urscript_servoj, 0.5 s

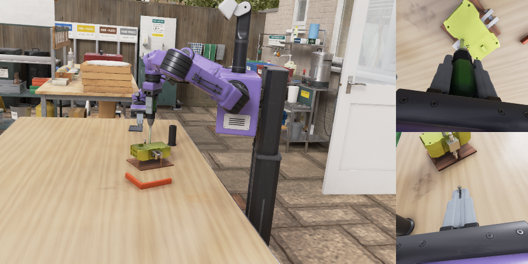R joints 119 27 17 85 52 -79 70, 507 -137 865, -21 85 -48, 97 24 0, 2. L joints 122 39 74 116 -34 -102 89, 411 98 990, 1 0 -100, 26 97 0, 32. Torso joints 678. Base. Camera 132 1656 1320, 4 -97 -25, -100 -6 7
servoj([2.0716, 0.4794, 0.2976, 1.4775, 0.8995, -1.3704, 1.2202]) # right
rq_move(250) # right
servoj([2.1366, 0.6831, 1.2962, 2.0161, -0.5925, -1.7804, 1.5456]) # left
rq_move(168) # left
set_torso([0.678])
set_base([0.000, 0.000, 0.0000])

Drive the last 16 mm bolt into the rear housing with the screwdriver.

servoj([1.9078, 0.7549, 0.5961, 1.8895, 1.3158, -0.7310, 0.5312]) # right
rq_move(247) # right
servoj([2.1256, 0.6845, 1.2926, 2.0167, -0.6026, -1.7714, 1.5395]) # left
rq_move(184) # left
set_base([0.000, 0.000, -0.0001])
